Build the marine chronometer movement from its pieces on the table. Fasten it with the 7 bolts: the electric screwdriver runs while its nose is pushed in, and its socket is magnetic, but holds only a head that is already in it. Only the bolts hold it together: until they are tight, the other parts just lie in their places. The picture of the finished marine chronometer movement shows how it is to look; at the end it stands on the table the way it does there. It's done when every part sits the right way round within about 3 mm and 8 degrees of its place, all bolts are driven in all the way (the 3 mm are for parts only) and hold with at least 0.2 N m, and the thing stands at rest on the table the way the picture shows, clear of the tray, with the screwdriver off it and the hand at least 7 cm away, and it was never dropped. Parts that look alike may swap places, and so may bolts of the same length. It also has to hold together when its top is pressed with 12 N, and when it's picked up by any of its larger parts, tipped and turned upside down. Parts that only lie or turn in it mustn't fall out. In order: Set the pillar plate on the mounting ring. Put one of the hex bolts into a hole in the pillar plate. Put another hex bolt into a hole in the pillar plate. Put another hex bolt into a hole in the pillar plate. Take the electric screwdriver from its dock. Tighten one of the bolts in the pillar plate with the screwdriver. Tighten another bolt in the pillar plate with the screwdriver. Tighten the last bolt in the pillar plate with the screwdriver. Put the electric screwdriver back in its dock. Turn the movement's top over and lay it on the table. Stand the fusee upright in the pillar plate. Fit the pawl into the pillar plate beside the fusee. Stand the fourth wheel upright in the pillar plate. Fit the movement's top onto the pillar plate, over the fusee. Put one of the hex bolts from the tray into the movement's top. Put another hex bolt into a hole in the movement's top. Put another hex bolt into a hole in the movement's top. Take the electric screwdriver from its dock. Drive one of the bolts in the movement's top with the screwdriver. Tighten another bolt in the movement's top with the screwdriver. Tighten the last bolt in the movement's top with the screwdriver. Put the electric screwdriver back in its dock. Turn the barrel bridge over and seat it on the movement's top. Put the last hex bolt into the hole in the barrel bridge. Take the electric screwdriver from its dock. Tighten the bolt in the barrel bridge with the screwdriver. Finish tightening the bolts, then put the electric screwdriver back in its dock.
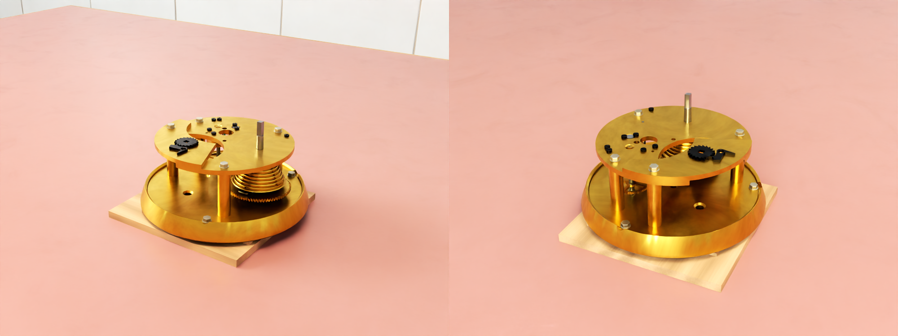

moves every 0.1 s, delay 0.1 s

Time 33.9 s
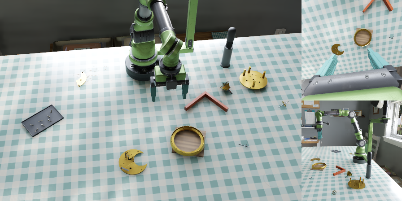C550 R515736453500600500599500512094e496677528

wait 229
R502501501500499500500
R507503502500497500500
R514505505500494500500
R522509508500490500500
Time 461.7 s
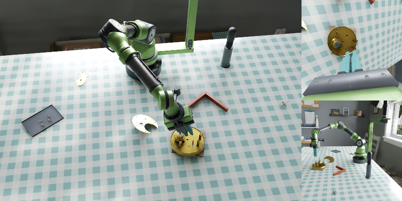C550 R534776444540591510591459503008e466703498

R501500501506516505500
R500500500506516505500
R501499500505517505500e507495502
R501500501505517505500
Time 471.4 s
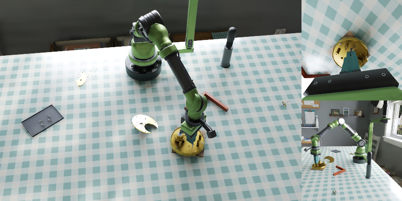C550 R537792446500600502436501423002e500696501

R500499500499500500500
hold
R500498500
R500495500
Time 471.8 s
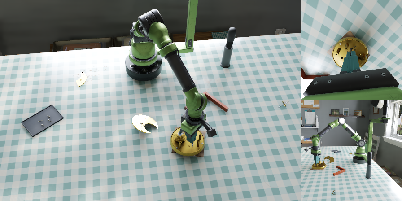C550 R537792447500600500436500423002e499695502

R500492500
R500487500e495496504
R500483500500499500500
R500481500500496500500
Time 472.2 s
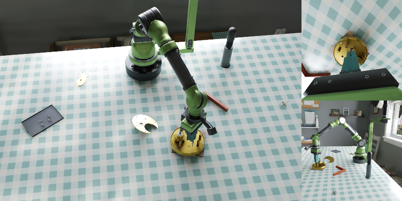C550 R537788447500600500436500423002e499694503

R500482500500493500500
R500486500500490500500
R499490500500487500500
R499493500500484500500
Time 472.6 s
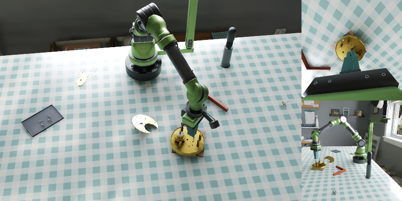C550 R538781447500600500444500417002e498691505

R499495500500482500500
R499497500500481500500
R499498499500481500500
R499498499500482500500
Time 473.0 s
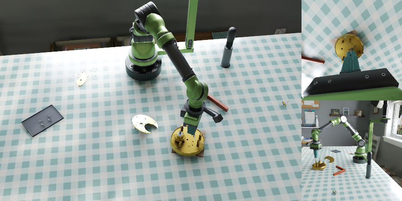C550 R537778447500600500468500405002e496691506

R500497500500482500500
R500497500500482500500
R499498499500482500500e494502498
R499498499500482500500
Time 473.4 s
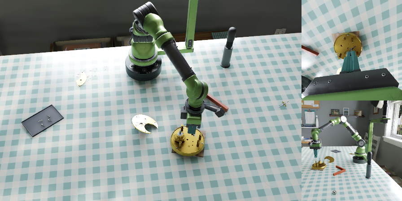C550 R537777446500600500495500400002e495691505

R499498500500481500500
R500498500500481500500
R500498500500482500500
R499499500500482500500
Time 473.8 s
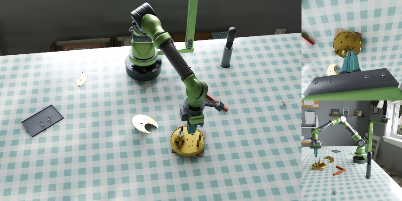C550 R537776446500600500527500404002e493691505

R499499500500482500500
R499499500500482500500
R499498499500482500500
R499498500500482500500
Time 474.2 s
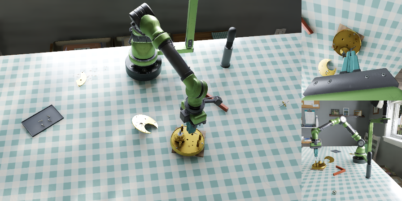C550 R536776446500600500552500415002e492692504

R499499500500481500500e494502497
R499499500500481500500
R499499500500482500500
R500499500500482500500
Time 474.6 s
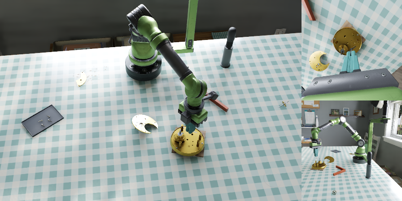C550 R536775446500600500574500433002e490692504

R500500500500482500500
R499500500500482500500
R499500500500482501500
R500499500500482500500
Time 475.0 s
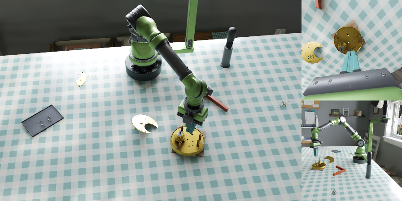C550 R536775446500600500588500453002e489693503

R500499500500484500500
R499500500500491500500
R500500500500497500500
hold
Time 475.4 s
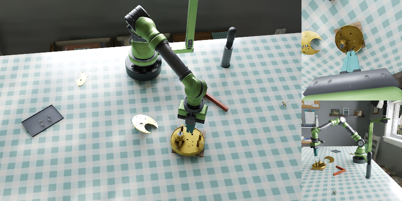C550 R535775446500600500596500473002e488693503

hold
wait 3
R500500499500497500500
R499500499500490500500
R499500500500484500500e495503498
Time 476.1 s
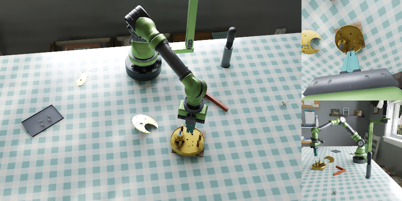C550 R536775446500600500597500475002e488693503

R499500500500482500500
R499500500500482500500
R499500500500482500500
R500500500500481500500
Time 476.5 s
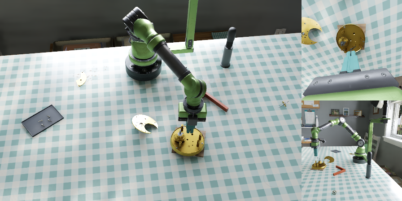C550 R535775446500600500600500504002e486694502

R500499500500481500500
R499499500500482501500
R499500500500482501500
R500501500500482500500
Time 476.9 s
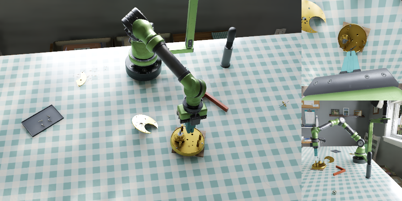C550 R535774446499600500595501532002e485695501

R500500500500482500500e494503497
R500500500500481500500
R499501500500482500500
R499501500500482500500
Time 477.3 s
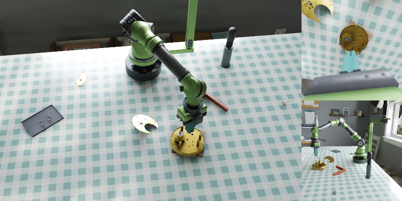C550 R535775446500600500584500554002e484696501

R499500500500482500500
R499500500500482500500
R499501500500481500500
R499501500500481500500
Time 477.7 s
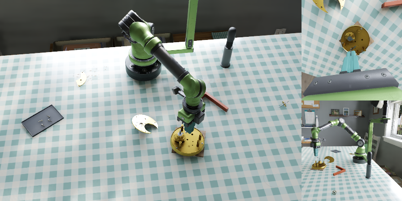C550 R534775446500600500566500575002e483696500

R500501500500482500500
R500501499500482500500
R499501499500482500500
R499501500500482500500
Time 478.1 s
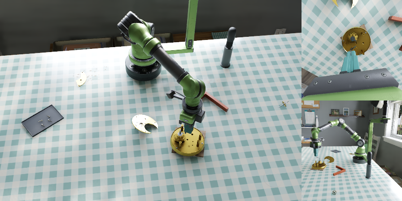C550 R534775446500600500542500591002e482697500

R499501500500482500500e496504497
R499501500500482500500
R499501499500482500500
R500501499500481500500
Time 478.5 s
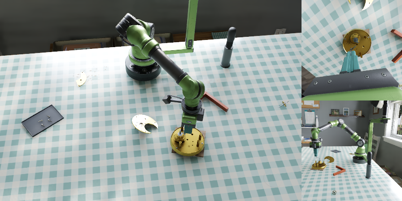C550 R534776445500600500516500599002e480698499

R500501499500481500500
R499502500500482500500
R499502500500482500500
R500502500500482501500
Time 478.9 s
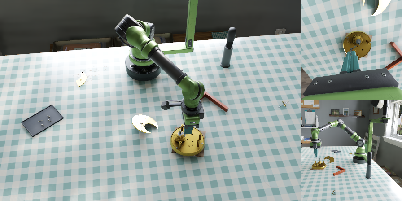C550 R533776445500600500484500599002e479699498

R499503500500482501500
R499504500500482500500e495505497
R499506500500483500500
R499509499500486500500
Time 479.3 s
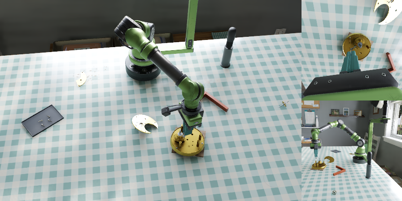C550 R533778445499600500457500590002e478701497

R499515499500490500500
R499519500500493500500
R500520501
R500517501
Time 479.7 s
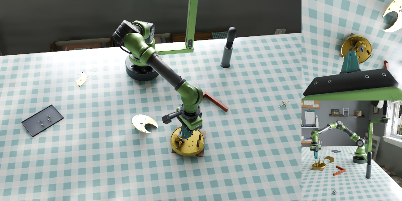C550 R533784445499600500446499584002e478703495

R499515500500499500500
R497516500
R494513499500501500500
hold
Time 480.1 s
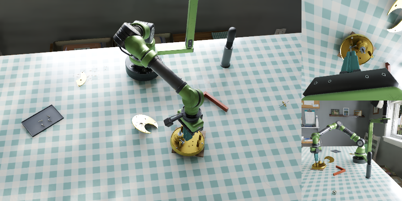C550 R534787446500600500444500583002e478704494

hold
hold
hold
hold
hold
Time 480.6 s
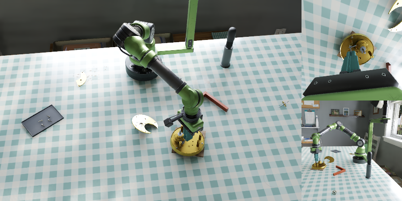C550 R534788446501600499444501583002e478704494

hold
hold
hold
hold
hold
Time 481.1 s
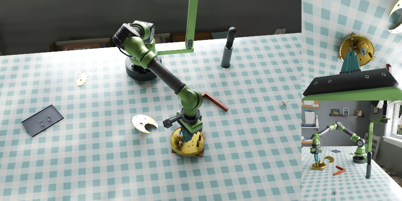C550 R533789445501600499444501583002e477705494

hold
hold
hold
R497501500
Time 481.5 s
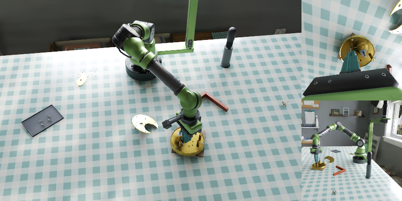C550 R533789445500600499444501583002e477705494

hold
hold
hold
hold
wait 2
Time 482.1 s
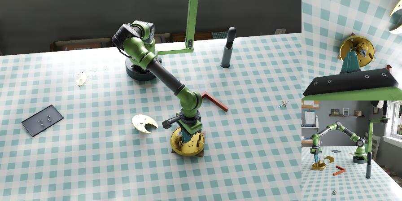C550 R533790445500600499444501583002e477705493

hold
hold
hold
hold
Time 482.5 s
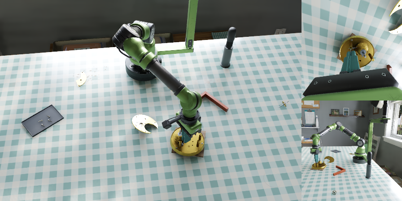C550 R533790445500600500444500583002e477705493

hold
hold
hold
hold
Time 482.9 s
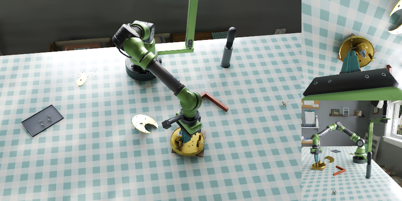C550 R533790445500600500444500583002e477705493

hold
R499501500
R499502500
R499503500
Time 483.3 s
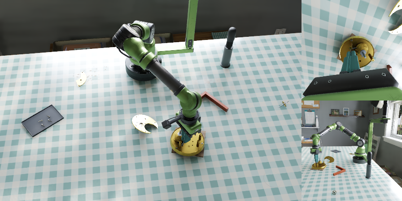C550 R533790445500600500444500583002e477705493

R499504500
R499504500
R499504500
R498504500
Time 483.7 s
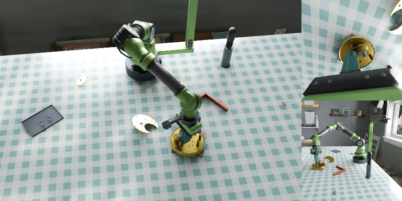C550 R533791445499600500445500583002e478706493

hold
hold
R499503500
hold
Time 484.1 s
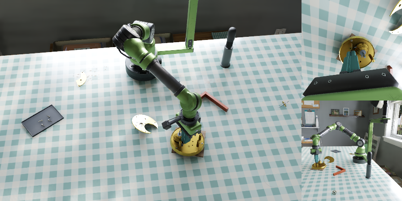C550 R533791445500600500444500583002e478706493

hold
hold
hold
hold
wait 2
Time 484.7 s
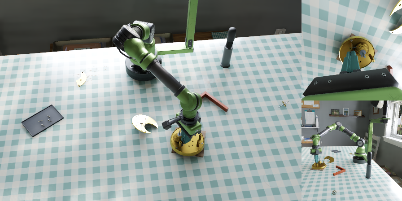C550 R533791445499600500445500583002e478706493

hold
hold
R498502500
hold
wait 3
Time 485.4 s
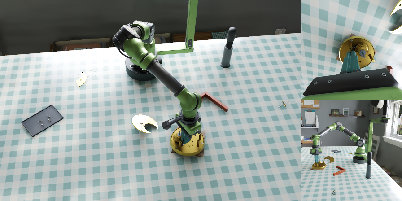C550 R533791446500600500444500583002e478706493

R497502499
hold
R498502499
hold
R499501499
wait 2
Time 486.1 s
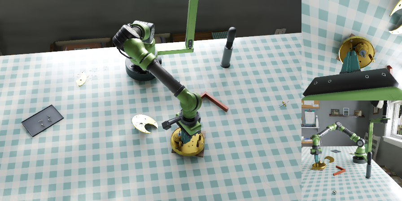C550 R533791446500600500445500583002e478706493

R500502499
R500502500
hold
hold
R499502501
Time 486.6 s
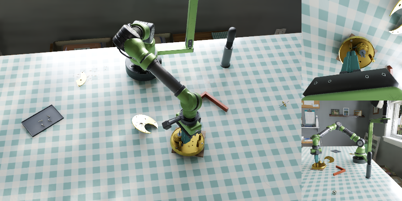C550 R533791446499600500445500583002e478706493

hold
R498501500
hold
hold
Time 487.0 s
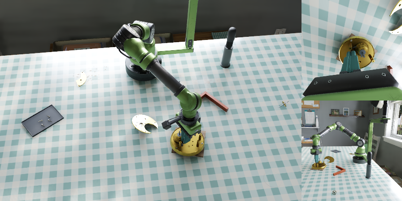C550 R533791446500600500444500583002e478706493

hold
R499502500
hold
hold
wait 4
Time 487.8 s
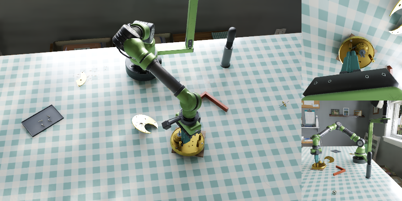C550 R533791446499600500445500583002e478706493

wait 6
R499501500
R498501500
R498501499
hold
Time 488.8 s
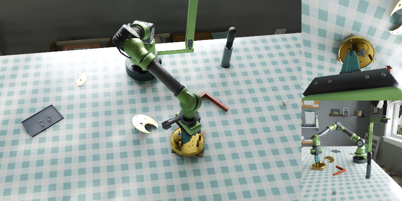C550 R532791446500600500444500583002e477706493

R498501498
R499501498
hold
R500501497
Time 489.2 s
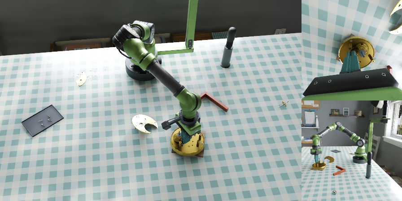C550 R532791446500600500445499583002e478706493

R501501497
hold
R501501498
hold
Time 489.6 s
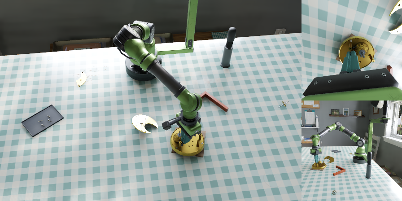C550 R533791446499600501445499584002e478706493

R501501499
R501501500e496502499
hold
R500500500
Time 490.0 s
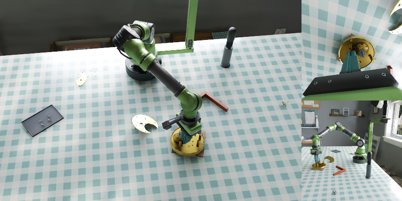C550 R533791446499600500445499583002e478706493

hold
R499500501
hold
R499501500
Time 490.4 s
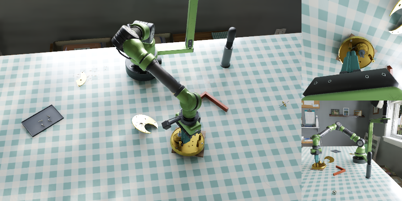C550 R532791446499600499445500583002e477706493

hold
R499501499
hold
hold
R499501498
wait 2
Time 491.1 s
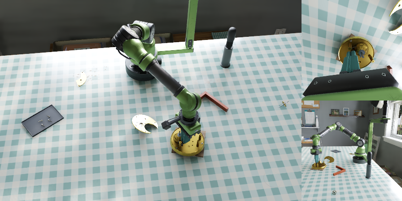C550 R532791446500600500445500583002e477706493

R500501499
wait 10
R500502499
hold
R500503499500500499500
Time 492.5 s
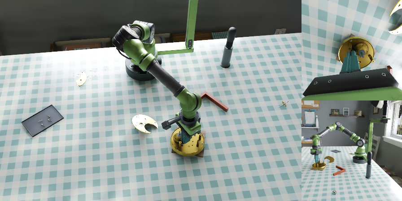C550 R532791446499600500445500583002e477706493

hold
R500503499501499499500
hold
hold
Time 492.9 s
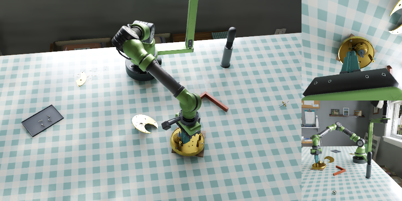C550 R532791446500600501444499583002e477707493

hold
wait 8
R499502498
hold
R500501499
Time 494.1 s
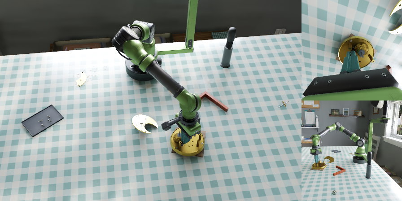C550 R532791446500600502444499583002e477707492

hold
R499501499499500500500
hold
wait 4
R499502499
